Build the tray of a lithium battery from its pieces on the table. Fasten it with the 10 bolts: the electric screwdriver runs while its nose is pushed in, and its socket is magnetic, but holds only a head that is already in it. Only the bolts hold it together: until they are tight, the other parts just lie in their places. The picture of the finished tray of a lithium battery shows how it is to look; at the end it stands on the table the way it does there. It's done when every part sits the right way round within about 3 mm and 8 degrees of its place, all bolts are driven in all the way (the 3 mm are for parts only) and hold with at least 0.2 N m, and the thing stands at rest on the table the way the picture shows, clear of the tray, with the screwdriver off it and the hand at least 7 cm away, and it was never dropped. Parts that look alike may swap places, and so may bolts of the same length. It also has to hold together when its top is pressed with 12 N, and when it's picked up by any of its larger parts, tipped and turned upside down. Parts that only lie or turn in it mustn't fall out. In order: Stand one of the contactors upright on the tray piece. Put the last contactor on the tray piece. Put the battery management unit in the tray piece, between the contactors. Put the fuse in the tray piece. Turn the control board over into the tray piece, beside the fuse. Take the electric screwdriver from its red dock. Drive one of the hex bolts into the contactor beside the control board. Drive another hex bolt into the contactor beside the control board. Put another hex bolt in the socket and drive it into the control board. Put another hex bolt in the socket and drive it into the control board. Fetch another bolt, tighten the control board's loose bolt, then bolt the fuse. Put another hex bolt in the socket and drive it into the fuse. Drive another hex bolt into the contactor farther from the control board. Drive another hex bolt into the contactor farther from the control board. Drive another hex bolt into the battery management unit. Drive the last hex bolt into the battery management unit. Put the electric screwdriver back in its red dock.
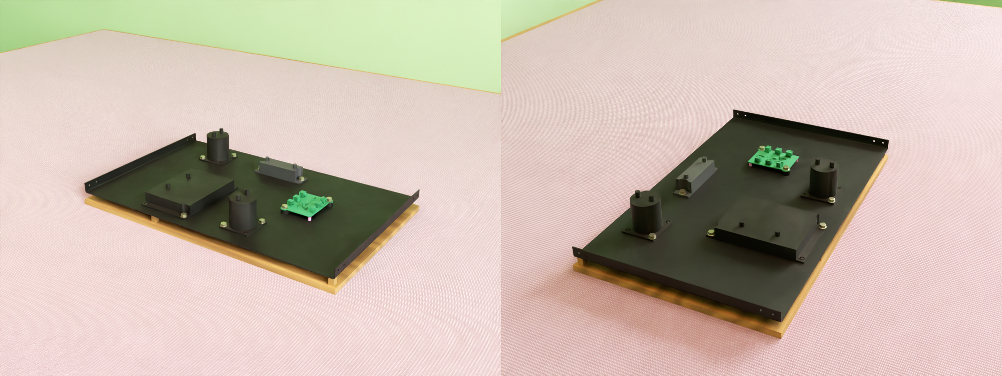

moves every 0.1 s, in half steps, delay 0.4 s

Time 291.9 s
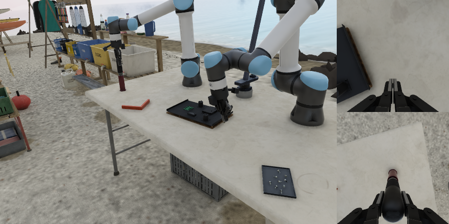C525 R405597679500600500461500592036 L556630501525597500539490408002

L530506403508508469500
L528508401511510468500
L528506399511508468500
L531506398511508468500
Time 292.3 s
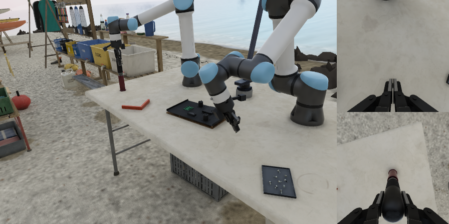C525 R405597679500600500461500592036 L563631480546589505530490405002

L531508401510508470500
L530508400513508470500
L527506400513508470500
L522510414510506473500
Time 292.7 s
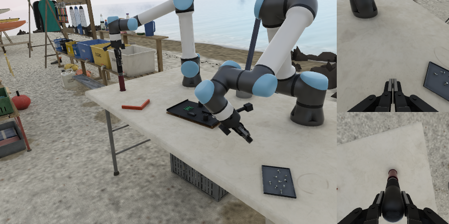C525 R405597679500600500461500592036 L570632455567574509521493403002

L515516436508504479500
L508524459505504486500
L503528480
L500526493500502497500
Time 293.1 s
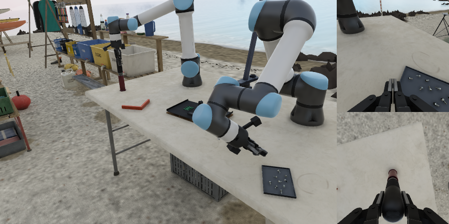C525 R405597679500600500461500592036 L576634436580559512516498401002

L501522498
L499514502
L499508502
L500506500
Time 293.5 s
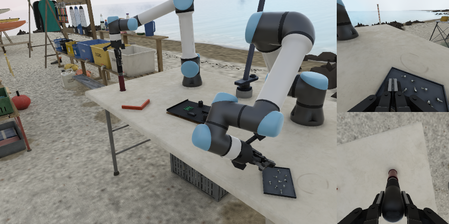C525 R405597679500600500461500592036 L578638426586550512514501401002

L500506500500500500504
hold
hold
hold
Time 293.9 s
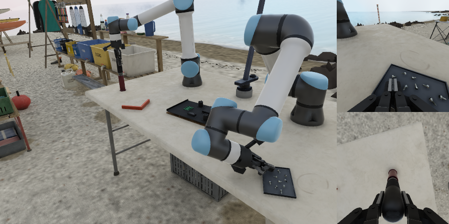C525 R405597679500600500461500592036 L578642426586549512513501401002

hold
hold
hold
hold
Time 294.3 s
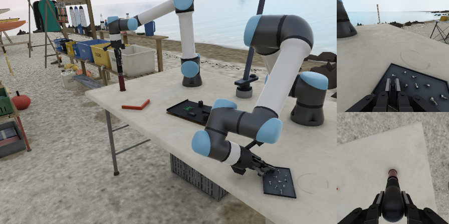C525 R405597679500600500461500592036 L578642426586549512513501401010

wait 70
L502494501
L502484501
L500470500497498500500
L499456502492496504503
L502458501483490510503
L505472496471482519496
L509486494464474525500
L511494496460470527500
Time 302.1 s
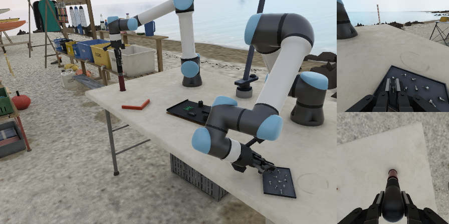C525 R405597679500600500461500592036 L579639426586550512514500401010

L512498497459466529500
L511498498460464530500
L510498497463462533500
L510500497467460531500
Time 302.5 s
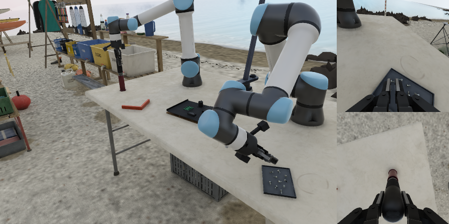C525 R405597679500600500461500592036 L580632426575565511531480407008

L511498496469456532500
L511498496472456531500
L510498497473454533500
L508498499478452533500
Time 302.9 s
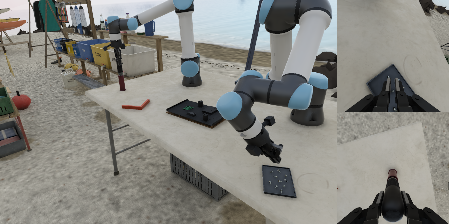C525 R405597679500600500461500592036 L582632425559580509557467425008

L508498499482452534500
L510498497485452534500
L508500499487454530500
L508504499493460527500
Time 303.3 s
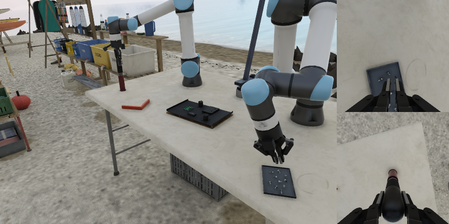C525 R405597679500600500461500592036 L584632424536593506585470457008

L506512499494470521500
L503520500498484513500
L502518501499494504500
hold
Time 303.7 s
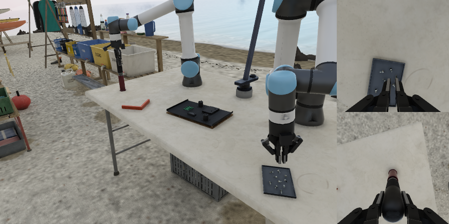C525 R405597679500600500461500592036 L586631424510599502599490494008

L500502500500500500500
hold
hold
hold
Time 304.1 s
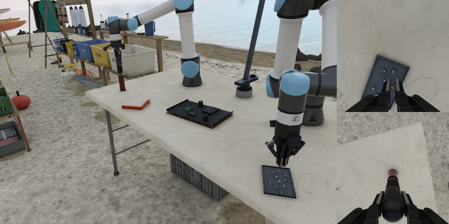C525 R405597679500600500461500592036 L587634424500600501600500509008

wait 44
L498500499500506500500
L496498499500518500500
L493498502500532500500
L490500503500544500500
L489500502500552500500
L489500502500554500500
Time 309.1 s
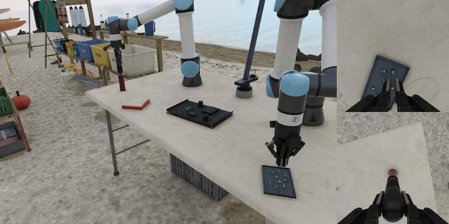C525 R405597679500600500461500592036 L587635424500600501600500507008

L488500503500556500500
L488500503500556500500
L489500502500554500500
L489502502500556500500
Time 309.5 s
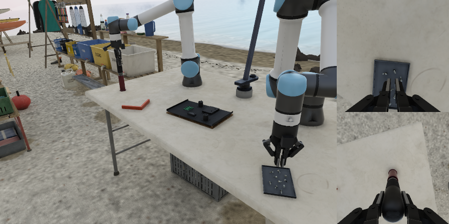C525 R405597679500600500461500592036 L584635424500600501596500471008

L489502502500556500500
L488502503502556501500
L486502502502556501500
L489500502500554500500
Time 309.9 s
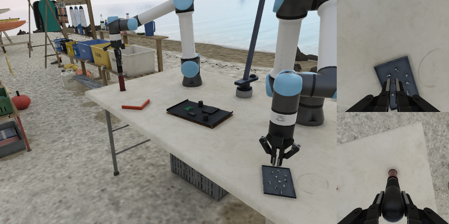C525 R405597679500600500461500592036 L582635425501600501575500434008

L490500503499550502500
L492498501499542502500
L493498500500530500500
L497500500500514500500
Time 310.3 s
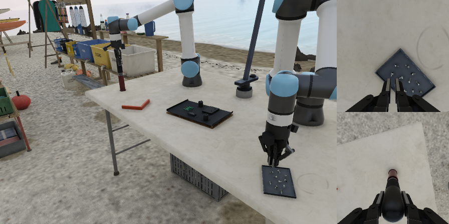C525 R405597679500600500461500592036 L579635425501600501545501411008

hold
L500500500
hold
hold
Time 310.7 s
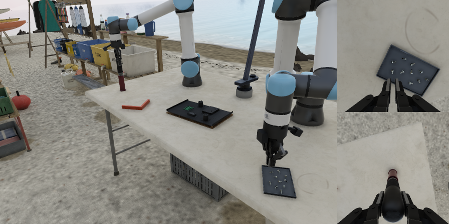C525 R405597679500600500461500592036 L578635426501600500515500401008

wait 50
L500502500
L500510500500504500500
L499518502500506500500
L499524502500506500500
L499524502500506500500
L500522503500506500500
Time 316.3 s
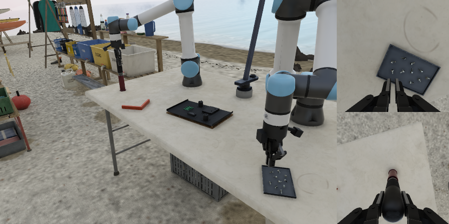C525 R405597679500600500461500592036 L578635426501600500513500401008

L502516501
L500514500
L498510499
L500506500
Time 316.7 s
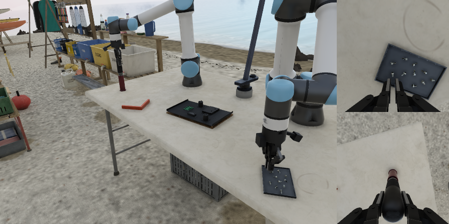C525 R405597679500600500461500592036 L578640426501600500508500400008

L500504500
L500502500
hold
hold
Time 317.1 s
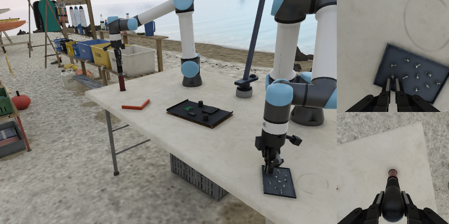C525 R405597679500600500461500592036 L578643426501600500507500400008

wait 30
L500502500
hold
hold
hold
hold
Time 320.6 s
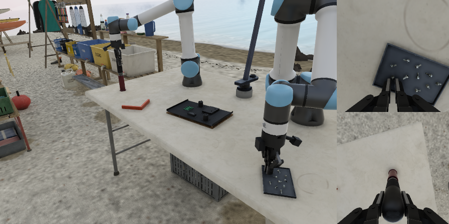C525 R405597679500600500461500592036 L578643426501600500507500400008

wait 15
L500500500500500500492
hold
hold
hold
hold
hold
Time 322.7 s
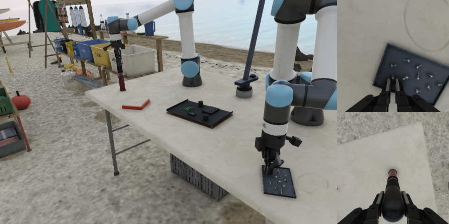C525 R405597679500600500461500592036 L578644426501600500507500400002

hold
hold
L500500500500500500507
hold
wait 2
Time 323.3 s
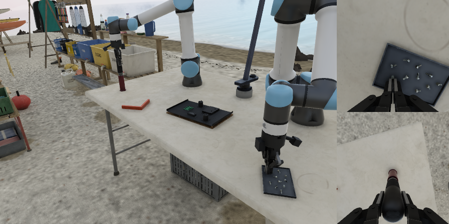C525 R405597679500600500461500592036 L578644426501600500507500400002

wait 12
L500502500
L500504500
hold
hold
L500500500
L500494500500500500490
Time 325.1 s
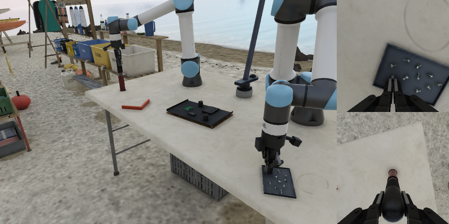C525 R405597679500600500461500592036 L578644426501600500507500400002

L500484500
L500478500
L500476500
L500476500
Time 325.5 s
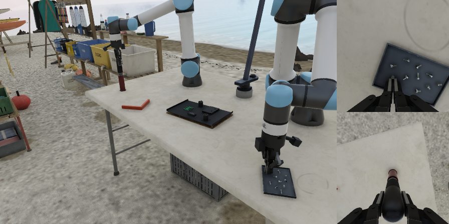C525 R405597679500600500461500592036 L578644426501600500507500400002

L500480500
L500486500
L502494501
L500496500
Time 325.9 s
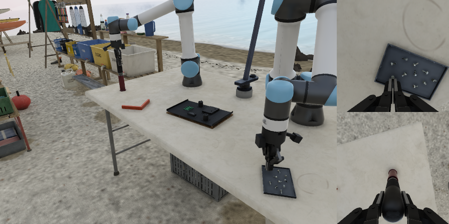C525 R405597679500600500461500592036 L578639426501600500507500400002

hold
hold
hold
hold
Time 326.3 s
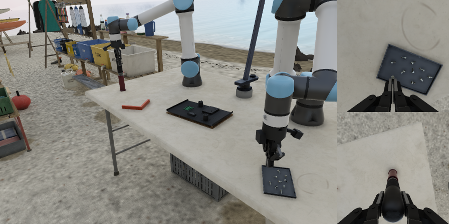C525 R405597679500600500461500592036 L578636426501600500507500400002

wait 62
L499496504502498501500
L496486515508492503500
L491478528516482505500
L484482548525468506500
L481488563534460508500
L478490571540456507500
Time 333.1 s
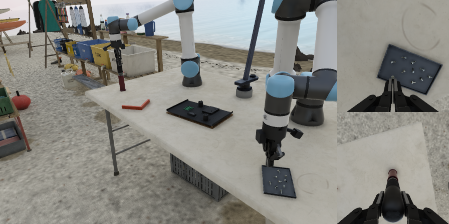C525 R405597679500600500461500592036 L577635427500600501509501400002

L476492572544454505500
L478494571544456501500
L479494572547458497500
L480494570548458496500
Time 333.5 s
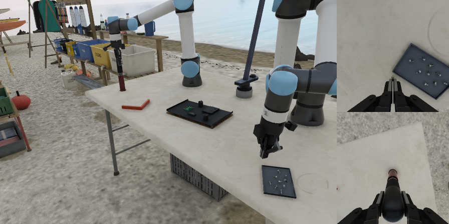C525 R405597679500600500461500592036 L574632436494598517529518406002

L479494572549458491500
L478492573550462490500
L478492573551464488500
L476492572551466485500
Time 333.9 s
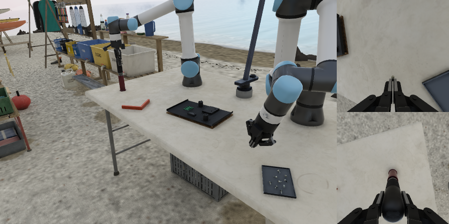C525 R405597679500600500461500592036 L569630454482587546559547435002

L475492571553470482500
L476492569553472479500
L478492571553474479500
L479490569554478478500
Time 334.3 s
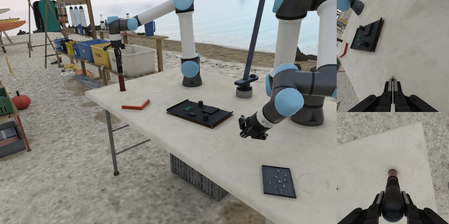C525 R405597679500600500461500592036 L565629467474571565576557469002

L479490569555482476500
L478490566556484475500
L479492564555488473500
L479494564553492475500
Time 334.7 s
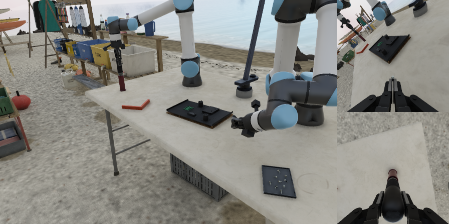C525 R405597679500600500461500592036 L559627485466544583588546512002

L481494558547494477500
L488496543535496483500
L492498524522498491508
hold
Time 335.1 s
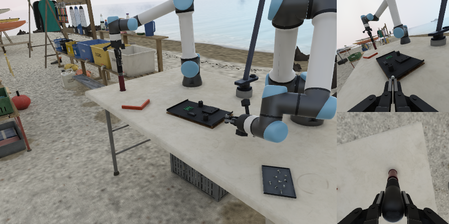C525 R405597679500600500461500592036 L555625497463519591592522533002

L500500503
hold
hold
hold
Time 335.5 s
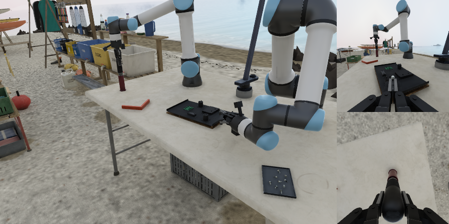C525 R405597679500600500461500592036 L552624507461500592592501539002

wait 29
R500498500
R500490500
R500476500
R499454502
R497434500
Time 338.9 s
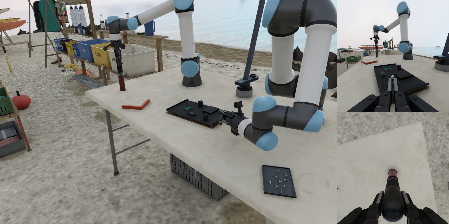C525 R405597679500600500461500592036 L552624507461499592592501539003

R498416499
R501410496
R501410498
R504418498
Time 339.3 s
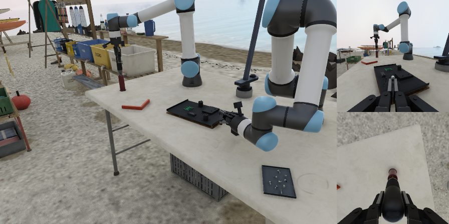C525 R404591679500600500461500592036 L552624507461499592592501539003

R515430486
R528446469
R545468446
R558484429
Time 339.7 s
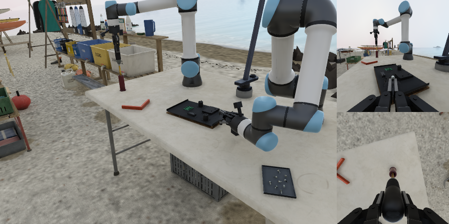C525 R405572679500600500461500592036 L552624507461499592592501539003

R566492422
R567492423
R567496423
R568498421
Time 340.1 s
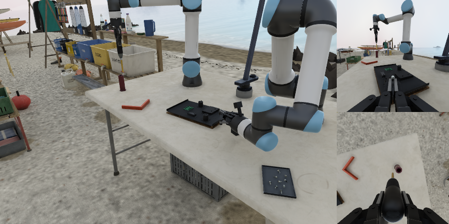C525 R414562668500600500461500592036 L552624507461499592592501539003

R566498422
R566496417
R567498420
R570502420
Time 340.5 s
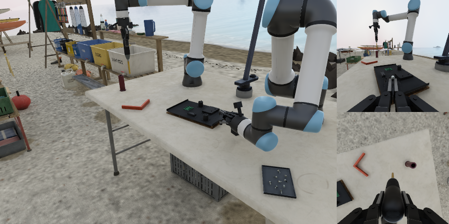C525 R427562653500600500461500592036 L552624507461499592592501539003

R571502421
R570502422
R567500420
R566498417
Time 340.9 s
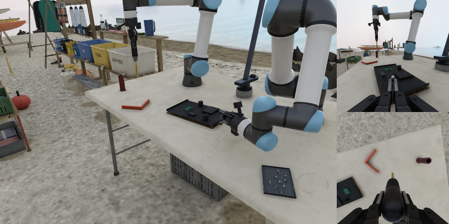C525 R444562632500600500461500592036 L552624507461499592592501539003

R566498417
R566498417
R568496416
R570492415
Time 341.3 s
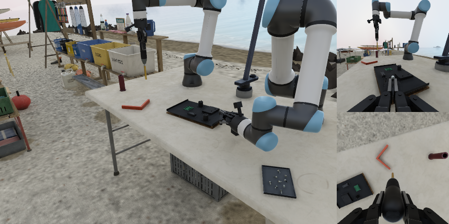C525 R458563617500600500461500592036 L552624507461499592592501539003

R574494418
R572498419
R572504419
R571504421
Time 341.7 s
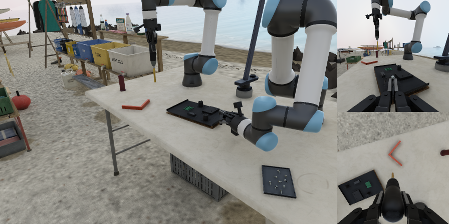C525 R473562599500600500461500592036 L552624507461499592592501539003

R570502420
R569498417
R568498418
R568500418
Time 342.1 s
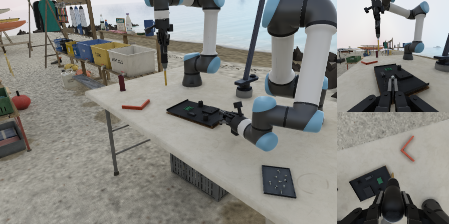C525 R491563579500600500461500592036 L552624507461499592592501539003

R569502417
R569502417
R569502417
R566502417
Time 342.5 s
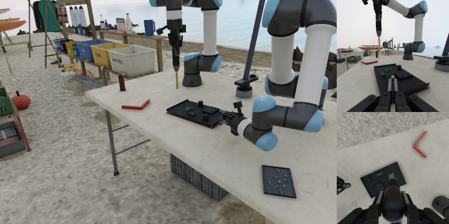C525 R505563563500600500461500592036 L552624507461499592592501539003

R565500419
R566498422
R564498423
R567500420
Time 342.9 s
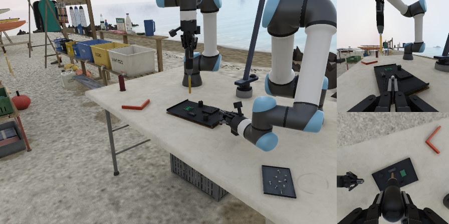C525 R520563545500600500461500592036 L552624507461499592592501539003

R565502419
R564502421
R557508430
R545514446
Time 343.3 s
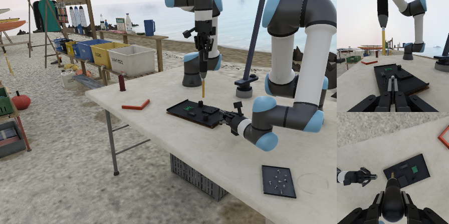C525 R535563528500600500461500592036 L552624507461499592592501539003

R527520467
R511520486
R501514496
R500510500
